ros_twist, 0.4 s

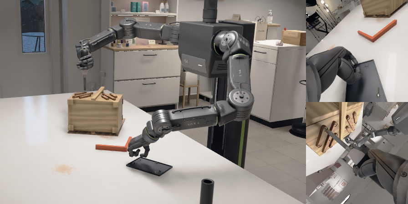R 584 -252 294, 78 60 -17, -62 77 -16, 0, tips 13 39 102, 17 47 104, 5 28 97, -11 39 103, -24 40 91. L 512 233 25, -15 -17 -97, -73 68 0, 3, tips 15 -28 90, 15 -51 92, 5 -36 62, -8 -34 56, -18 -33 50. Base. Camera 1152 1484 622, -47 -84 -26, -88 48 4

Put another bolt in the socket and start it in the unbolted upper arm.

right_twist: {linear: {x: -0.002, y: 0.000, z: -0.005}, angular: {x: 0.00, y: 0.00, z: 0.00}}
right_gripper: {position: 0.000}
right_thumb: {thumb_x: 0.000, thumb_y: 0.000, thumb_z: 0.000}
right_index: {index_x: 0.000, index_y: 0.000, index_z: 0.000}
right_middle: {middle_x: 0.000, middle_y: 0.000, middle_z: 0.000}
right_ring: {ring_x: 0.000, ring_y: 0.000, ring_z: 0.000}
right_little: {little_x: 0.000, little_y: 0.000, little_z: 0.000}
left_twist: {linear: {x: 0.000, y: 0.000, z: 0.000}, angular: {x: 0.00, y: 0.00, z: 0.00}}
left_gripper: {position: 0.002}
left_thumb: {thumb_x: 0.000, thumb_y: 0.000, thumb_z: 0.000}
left_index: {index_x: 0.000, index_y: 0.000, index_z: 0.000}
left_middle: {middle_x: 0.000, middle_y: 0.000, middle_z: 0.000}
left_ring: {ring_x: 0.000, ring_y: 0.000, ring_z: 0.000}
left_little: {little_x: 0.000, little_y: 0.000, little_z: 0.000}
cmd_vel: {linear: {x: 0.000, y: 0.000}, angular: {z: 0.000}}
